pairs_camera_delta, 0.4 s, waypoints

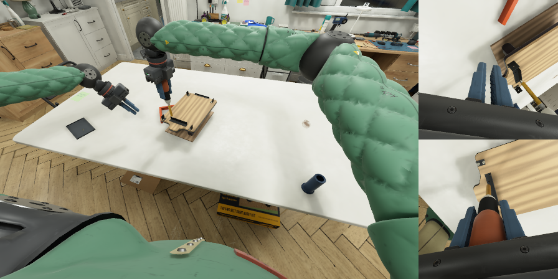R -181 -193 631, -1 63 78, 49 -68 55, 34. L -353 -137 718, 54 51 67, 75 -66 -11, 9. Camera 605, 0 -65 -76

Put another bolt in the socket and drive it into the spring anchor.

R: position x=-1 y=+0 z=+1 grip=-34 | L: position x=-59 y=+11 z=+11 rotation rx=+14.6 ry=+11.7 rz=+24.8 grip=+1
